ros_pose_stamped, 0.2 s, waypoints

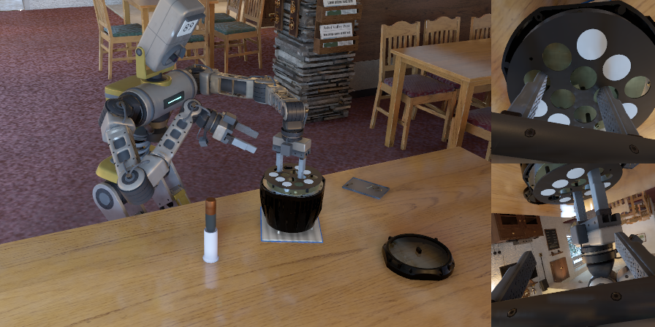R 453 -76 300, 82 38 -42, -42 91 0, 100. L 546 8 181, 0 1 -100, 100 -5 0, 64. Base. Camera 1179 -1481 991, -42 79 -44, 88 48 2
right_pose: {position: {x: 0.4532, y: -0.0761, z: 0.2997}, orientation: {x: -0.180, y: 0.824, z: 0.116, w: 0.524}}
right_gripper: {position: 0.0997}
left_pose: {position: {x: 0.5455, y: 0.0080, z: 0.1811}, orientation: {x: -0.723, y: -0.691, z: -0.005, w: 0.002}}
left_gripper: {position: 0.0636}
base: {forward: 0.0000, left: 0.0000, turn_left: 0.000}

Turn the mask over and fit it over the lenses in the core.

right_pose: {position: {x: 0.4537, y: -0.0759, z: 0.2996}, orientation: {x: -0.180, y: 0.824, z: 0.116, w: 0.524}}
left_pose: {position: {x: 0.5457, y: 0.0080, z: 0.1792}, orientation: {x: -0.723, y: -0.691, z: -0.005, w: 0.002}}
left_gripper: {position: 0.0776}
base: {forward: 0.0002, left: 0.0000, turn_left: 0.000}
